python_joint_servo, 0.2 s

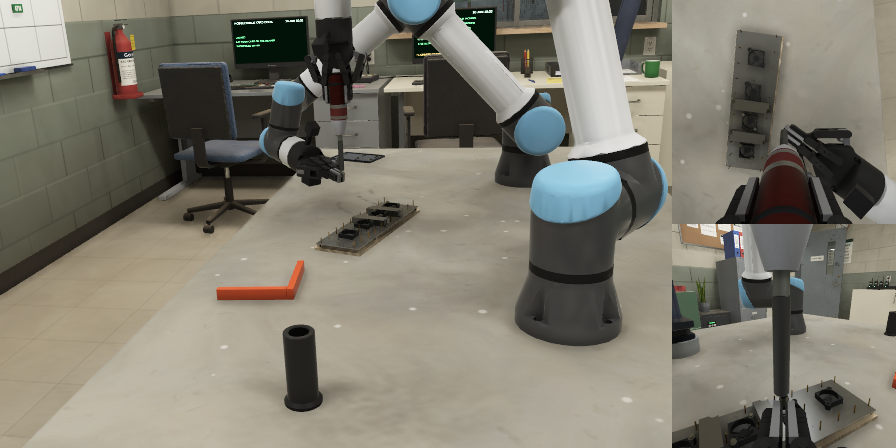R joints 6 43 85 50 40 10, 496 -56 108, -70 70 -14, 71 70 0, 2. L joints 35 16 80 96 89 -65, 480 -40 293, -1 -1 -100, 98 -18 -1, 36. Camera 209 1367 463, 19 -93 -31, -98 -18 -5
right.servo_j([0.098, 0.743, 1.480, 0.870, 0.696, 0.168])
right.gripper.move(0.002)
left.servo_j([0.611, 0.280, 1.388, 1.668, 1.562, -1.136])
left.gripper.move(0.036)

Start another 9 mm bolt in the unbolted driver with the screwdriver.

right.gripper.move(0.000)
left.servo_j([0.611, 0.280, 1.392, 1.672, 1.562, -1.136])
left.gripper.move(0.027)
